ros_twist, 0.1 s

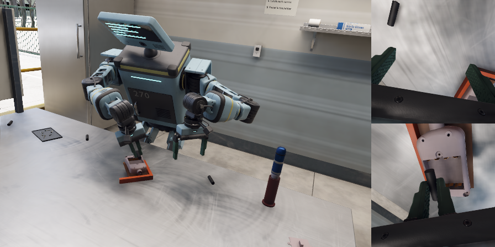R 505 139 71, -29 20 -93, 60 -72 -35, 13. L 503 362 122, 0 0 -100, 71 -70 0, 110. Base. Camera 1428 613 603, -90 -27 -35, -32 94 10

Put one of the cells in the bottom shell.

right_twist: {linear: {x: 0.000, y: 0.000, z: -0.020}, angular: {x: 0.00, y: 0.00, z: 0.00}}
right_gripper: {position: 0.000}
left_twist: {linear: {x: 0.000, y: 0.000, z: 0.000}, angular: {x: 0.00, y: 0.00, z: 0.00}}
left_gripper: {position: 0.110}
cmd_vel: {linear: {x: 0.000, y: 0.000}, angular: {z: 0.00}}
